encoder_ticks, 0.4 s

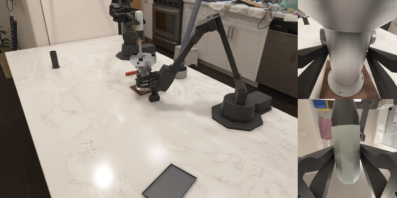R joints 52 15 79 84 49 89, 293 70 356, -18 98 -13, -98 -18 -4, 34. L joints 45 26 125 120 66 -156, 263 37 81, -15 -98 -14, -99 15 -1, 60. Camera 831 974 565, -47 -73 -49, -84 54 0
2636,2220,2944,2999,2600,3062,34,2561,2342,3474,3410,2801,278,60

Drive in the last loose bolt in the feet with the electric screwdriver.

2636,2220,2941,2987,2601,3071,29,2561,2342,3474,3410,2801,278,56
